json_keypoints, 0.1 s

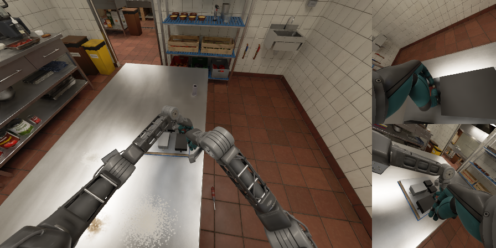R 487 83 971, -2 1 -100, 70 71 0, 0, tips 14 65 113, 20 39 120, 5 37 118, -10 43 55. L 668 180 791, -9 10 -99, -63 77 13, 6, tips 17 -32 106, 18 -62 108, 6 -43 74, -10 -40 66. Base. Head 19 52. Camera 231 24 1486, 58 20 -79, 32 -95 0
{"right": {"points": [489.0, 81.8, 1091.4, 479.7, 76.3, 971.5, 493.7, 90.6, 971.4], "thumb": [14.3, 64.7, 112.8], "index": [20.0, 39.1, 120.2], "middle": [5.1, 37.5, 118.2], "ring": [-10.4, 43.1, 55.4]}, "left": {"points": [678.5, 167.8, 910.0, 660.2, 190.1, 792.8, 676.2, 170.4, 789.4], "thumb": [17.4, -32.1, 106.4], "index": [18.0, -61.8, 108.1], "middle": [6.3, -43.4, 73.9], "ring": [-9.9, -40.4, 65.9]}, "base": [0.0, 0.0, 0.000], "head": [0.329, 0.915]}

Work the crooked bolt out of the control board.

{"right": {"thumb": [17.3, 64.9, 112.9], "index": [19.4, 36.3, 119.0], "middle": [5.1, 37.6, 118.3], "ring": [-10.6, 42.2, 55.8]}, "left": {"points": [678.5, 167.8, 907.0, 660.2, 190.1, 789.8, 676.2, 170.4, 786.4], "thumb": [17.6, -32.7, 106.9], "index": [18.1, -61.1, 108.0], "middle": [6.3, -43.7, 73.5], "ring": [-9.9, -40.6, 65.7]}, "base": [-0.2, 0.0, 0.000]}
